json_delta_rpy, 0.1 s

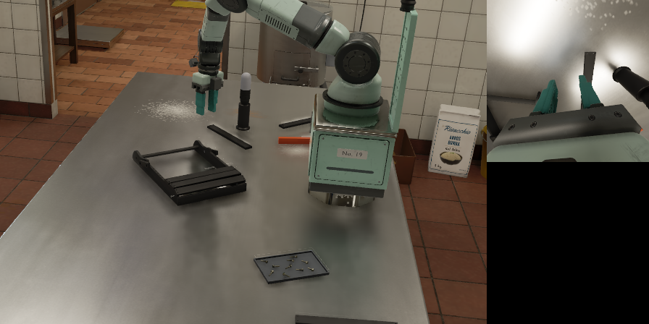R 437 -308 90, 2 3 -100, -59 -80 -3, 42. Camera 143 1740 874, 7 -90 -42, -99 -11 6

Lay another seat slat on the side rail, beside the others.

{"arm": {"position": {"x": -7.0, "y": -10.4, "z": -10.6}, "rotation": {"roll": -0.5, "pitch": -0.2, "yaw": -1.8}}}
